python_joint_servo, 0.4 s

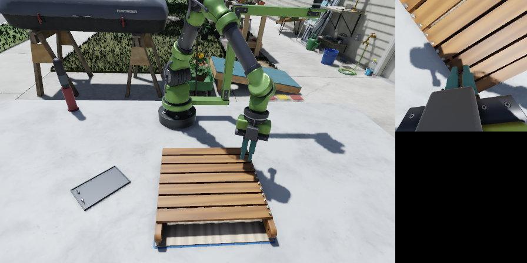R joints -33 22 4 109 -28 51 54, 355 219 96, 17 -6 -98, -37 -93 -1, 11. Camera 838 10 551, -80 8 -60, 7 100 5
arm.servo_j([-0.569, 0.382, 0.073, 1.906, -0.489, 0.892, 0.948])
arm.gripper.move(0.011)

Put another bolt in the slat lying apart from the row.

arm.servo_j([-0.285, 0.410, 0.054, 1.826, -0.225, 1.067, 0.746])
